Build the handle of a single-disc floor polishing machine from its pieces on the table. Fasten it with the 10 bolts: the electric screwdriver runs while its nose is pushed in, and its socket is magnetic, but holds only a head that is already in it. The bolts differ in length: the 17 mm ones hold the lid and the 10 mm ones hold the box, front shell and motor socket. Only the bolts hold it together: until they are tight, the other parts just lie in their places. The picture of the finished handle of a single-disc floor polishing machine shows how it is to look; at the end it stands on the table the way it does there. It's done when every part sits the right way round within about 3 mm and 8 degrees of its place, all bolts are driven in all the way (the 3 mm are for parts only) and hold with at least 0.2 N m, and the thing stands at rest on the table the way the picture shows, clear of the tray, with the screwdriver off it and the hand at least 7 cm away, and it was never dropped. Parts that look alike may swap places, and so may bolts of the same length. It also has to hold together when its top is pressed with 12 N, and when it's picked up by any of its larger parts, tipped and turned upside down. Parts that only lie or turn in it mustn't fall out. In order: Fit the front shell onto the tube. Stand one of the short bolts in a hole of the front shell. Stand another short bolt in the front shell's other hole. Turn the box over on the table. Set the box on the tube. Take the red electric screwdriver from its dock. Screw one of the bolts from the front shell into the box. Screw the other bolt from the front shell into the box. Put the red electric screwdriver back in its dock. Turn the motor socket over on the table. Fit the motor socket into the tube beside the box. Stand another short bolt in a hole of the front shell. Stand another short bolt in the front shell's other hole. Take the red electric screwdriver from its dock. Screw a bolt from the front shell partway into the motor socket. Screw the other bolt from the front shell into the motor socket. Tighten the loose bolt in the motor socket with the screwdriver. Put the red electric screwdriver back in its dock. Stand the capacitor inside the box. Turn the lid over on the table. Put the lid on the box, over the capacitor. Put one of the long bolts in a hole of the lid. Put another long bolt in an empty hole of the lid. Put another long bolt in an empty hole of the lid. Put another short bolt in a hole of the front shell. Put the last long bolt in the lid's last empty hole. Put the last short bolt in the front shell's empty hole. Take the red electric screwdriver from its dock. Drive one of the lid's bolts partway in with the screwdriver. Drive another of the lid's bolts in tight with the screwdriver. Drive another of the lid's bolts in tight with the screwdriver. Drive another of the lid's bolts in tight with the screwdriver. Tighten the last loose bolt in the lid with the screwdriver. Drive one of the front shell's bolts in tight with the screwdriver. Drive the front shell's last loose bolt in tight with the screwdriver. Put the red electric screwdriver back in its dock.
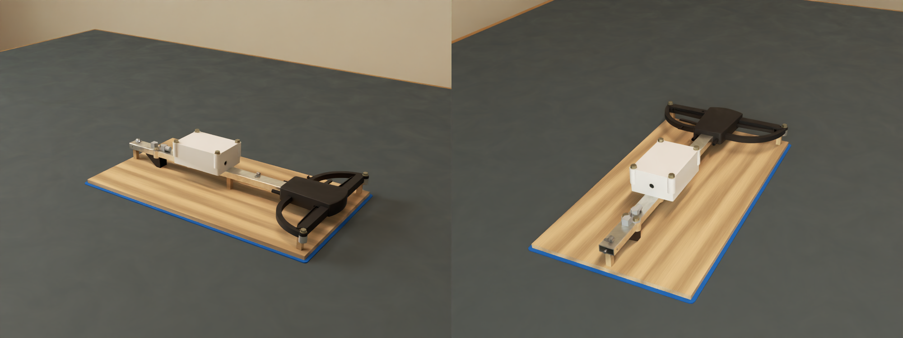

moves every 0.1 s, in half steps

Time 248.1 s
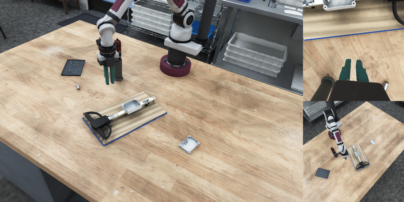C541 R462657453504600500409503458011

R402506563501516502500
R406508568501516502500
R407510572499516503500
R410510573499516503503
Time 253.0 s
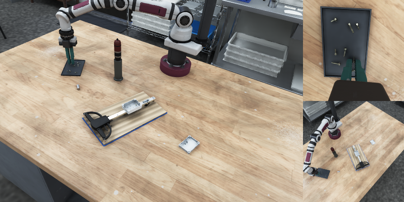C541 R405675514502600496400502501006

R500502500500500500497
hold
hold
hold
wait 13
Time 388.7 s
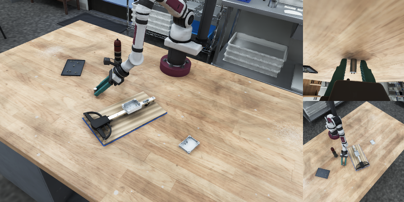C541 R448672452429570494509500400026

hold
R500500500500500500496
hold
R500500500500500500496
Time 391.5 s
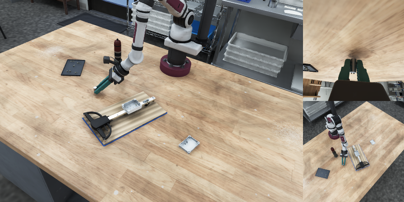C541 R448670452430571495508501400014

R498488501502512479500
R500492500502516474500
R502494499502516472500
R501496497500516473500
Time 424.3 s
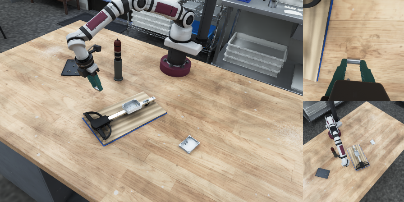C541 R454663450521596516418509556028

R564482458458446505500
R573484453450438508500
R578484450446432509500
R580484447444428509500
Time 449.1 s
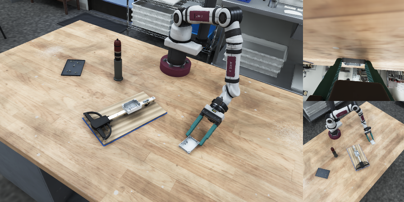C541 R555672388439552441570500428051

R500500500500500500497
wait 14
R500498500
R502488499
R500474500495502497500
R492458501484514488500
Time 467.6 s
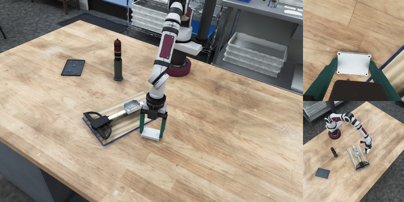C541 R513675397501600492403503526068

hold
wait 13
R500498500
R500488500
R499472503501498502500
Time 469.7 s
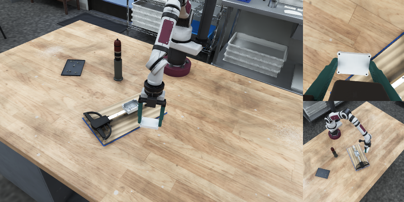C541 R509661402501600492401502511067

R451434577509434501500
R443454583511426501500
R440480582511426503500
R443504579509430503500
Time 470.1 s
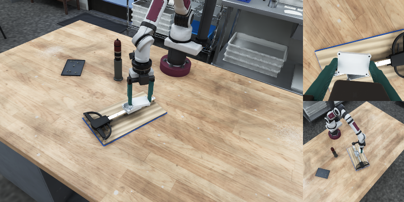C541 R497651417502600498407501462067

R458528558507448502500
R475542533505470503500
R488540514
R495528504503496501500
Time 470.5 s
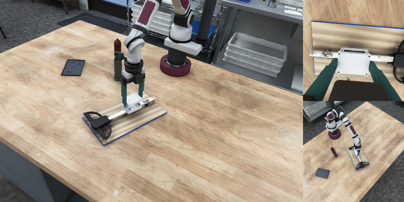C541 R491658425501600502420502440067

R498514501
hold
hold
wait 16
R500502500
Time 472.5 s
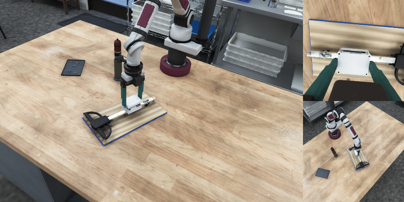C541 R491659425501600503420502440067

hold
R500504500
R500506500
R500510500
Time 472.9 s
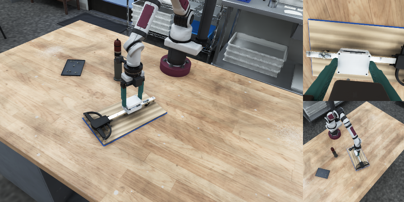C541 R491660425501600503420503440067

R499512498
R499510498498500501500
R500508500
hold
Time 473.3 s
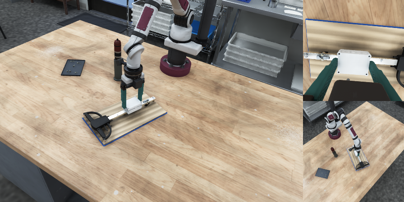C541 R491662425501600502420502440067

R500502500
R500502500
R500504500
hold
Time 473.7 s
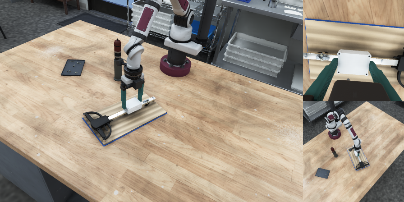C541 R491663425501600502420502440067

hold
hold
hold
hold
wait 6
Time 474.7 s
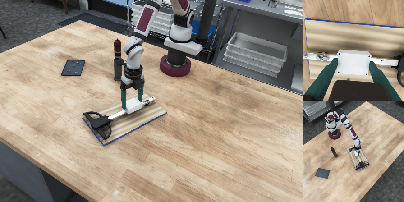C541 R491663425501600502420502440067

hold
hold
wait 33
R499502503500500500514
R499502503500500500511
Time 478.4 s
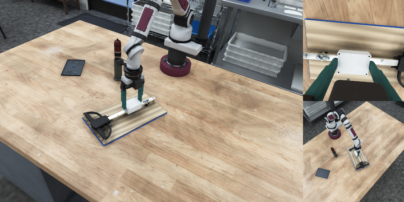C541 R491663425501600502420502440067

R500502500
hold
R500498500
R500496500
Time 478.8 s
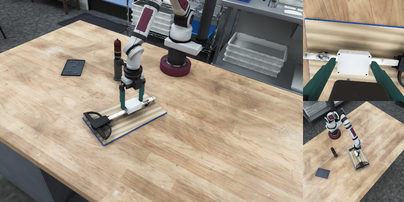C541 R491663425501600502420502440078

R500494500
R500490500
R500486500
R500482500
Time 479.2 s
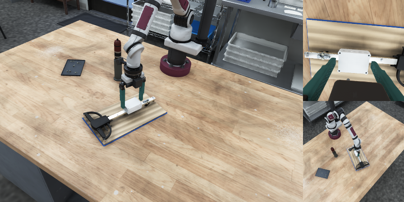C541 R491661425501600502420502440078

R500478500500500500493
R500474500
R496470506500506500493
R483464518500524500493
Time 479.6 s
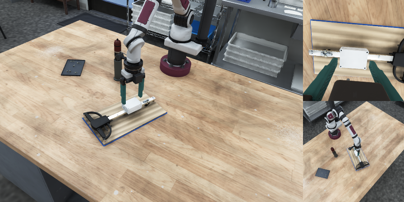C541 R490656426501600502419502441070

R469460533500546500500
R450460547499568498493
R437466558499582498500
R432472564500590500493
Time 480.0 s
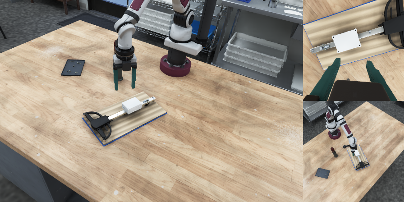C541 R481648436502600500402502481057

R434478563502592499500
R435482565502592499493
R433486566501592502500
R432490564501592502493
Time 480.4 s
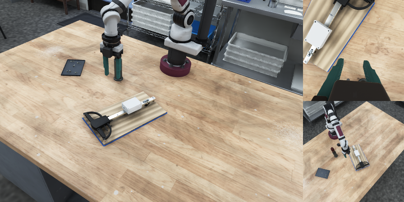C541 R468644450502600498411503546043

R432494562501592502500
R432498562501592502493
R434502563501592502500
R436506563503592501493
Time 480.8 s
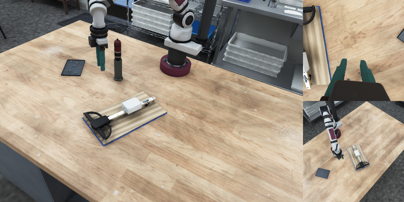C541 R456643463500600497459503591029

R436510563503592501500
R432516564501592504493
R430520564501592504500
R432526564501592504495
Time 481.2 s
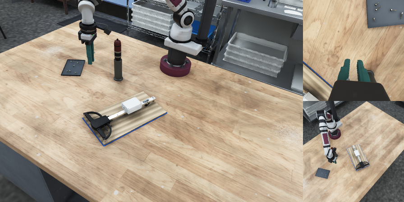C541 R443646475498600498524503597015

R433532566503592501500
R433538568503592501500
R433540568503592503500
R433546566503592503500
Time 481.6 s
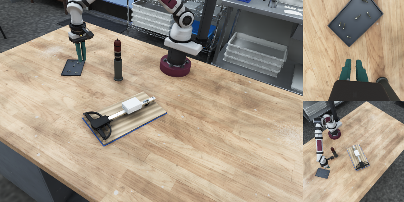C541 R430653488498600501579501561010

R433550566503590503500
R438550562501586504500
R446550555501576504500
R458550541503556503500
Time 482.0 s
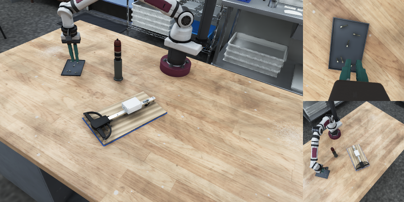C541 R417663499499600503600501505010

R471550526503538503500
R483540514501518502500
R493528504501506502500
R497514499
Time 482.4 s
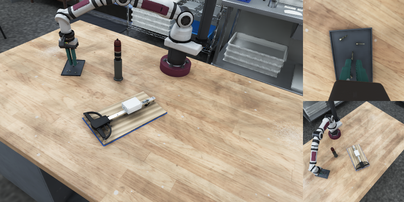C541 R413671502499600504599501487010

hold
hold
hold
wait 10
R500502500
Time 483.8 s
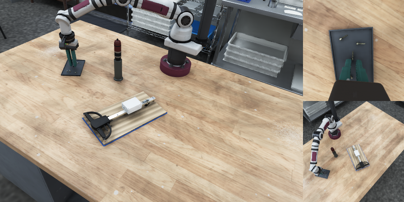C541 R413672502498600505599502487010

R500504500
R498506501500498500500
R496510501
R498512501498498501500
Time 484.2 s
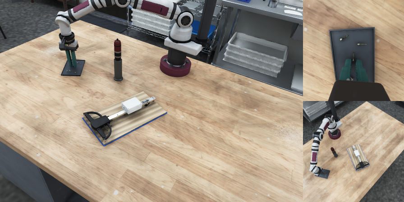C541 R412673502498600505599502488010

R498512501
R498508501500498500500
R500506500
R500504500
hold
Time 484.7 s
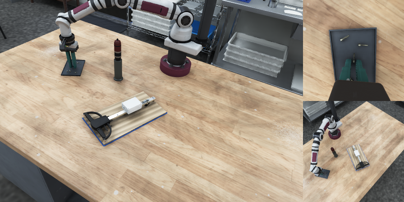C541 R412675503498600504599502489010

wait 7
R500504500500500500496
hold
hold
R502504499500500500497
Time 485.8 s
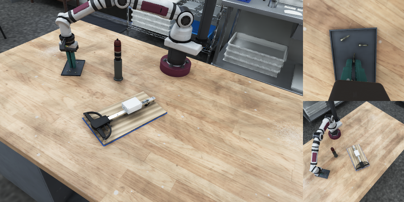C541 R412675503498600504599502490006

hold
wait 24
R502502499
R502492499
R503478497
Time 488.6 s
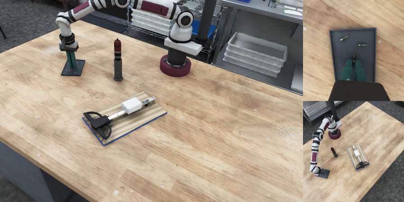C541 R412673502498600504599502490006

R513460483492496496500
R529450466485490492500
R549452444475484489500
R567458426466480486500
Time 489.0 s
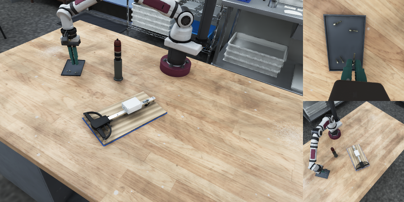C541 R420664494503600492600496498006

R576460417463478482500
R579462414460476481500
R581464413460476481500
R581468411460476479500
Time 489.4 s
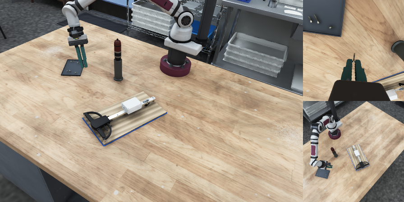C541 R436656476518593467598487517006

R577472412460476479500
R574476411458476480500
R577478412458476482500
R581480411460476481500
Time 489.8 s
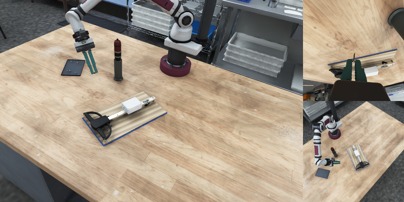C541 R452651459537577448591482538006

R581480411458476480500
R579484414458476480500
R579486414458476482500
R579488414458476482500
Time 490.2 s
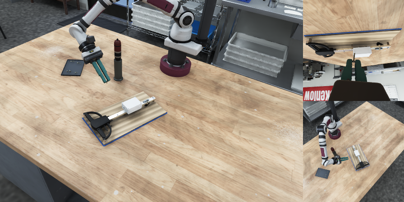C541 R469647441556555438580485558006

R579492412458476480500
R579498412458476480500
R574500417461478483500
R568502424463480484500
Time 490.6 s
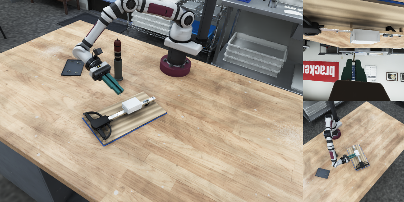C541 R485646424572529437567494574006

R554512439470484486500
R540524456478488490500
R523528474487494494500
R509526489
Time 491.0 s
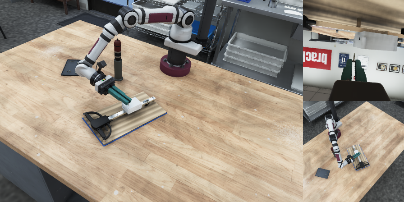C541 R492651416578516440561499579006

R501518497
hold
hold
hold
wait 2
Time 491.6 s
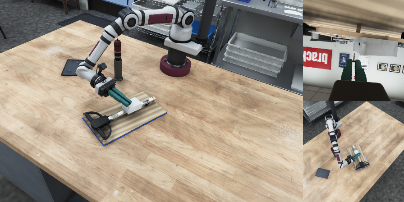C541 R492653416578516440561500579006

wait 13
R500502500
R498504501
hold
R501504502
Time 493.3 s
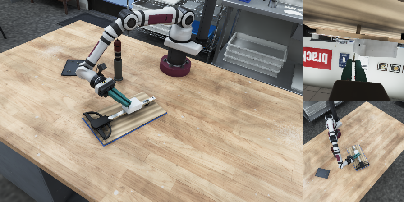C541 R492653416578516440561500579006

R501504502
R500506500
R500504500
hold
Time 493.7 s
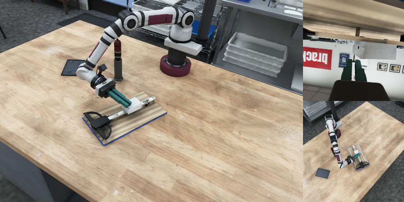C541 R492654416578516440561500579006

hold
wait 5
R500502500
R500504500
R500508500
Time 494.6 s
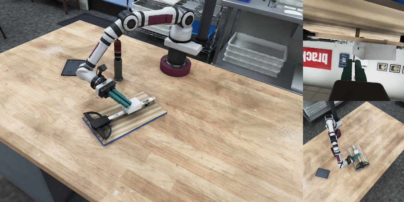C541 R492655416578516440561500579006

R500508500
R500506500
R500504500
R500504500
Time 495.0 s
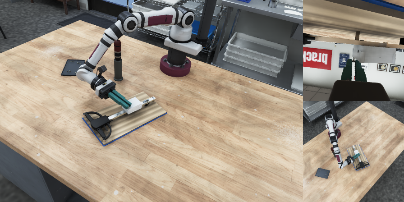C541 R492656416578516440561500579006

hold
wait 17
R500500500500500500509
hold
hold
